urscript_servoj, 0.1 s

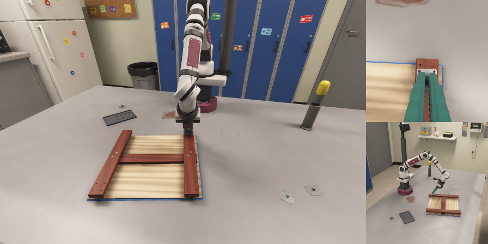R joints -5 51 88 -30 86 -31, 331 11 57, -51 -13 -85, -24 97 0, 6. Camera 867 158 434, -81 -26 -52, -29 96 -2
servoj([-0.0923, 0.8882, 1.5410, -0.5175, 1.4990, -0.5415])
rq_move(237)

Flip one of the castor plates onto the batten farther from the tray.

servoj([-0.0836, 0.8649, 1.6030, -0.4954, 1.4505, -0.5140])
rq_move(255)
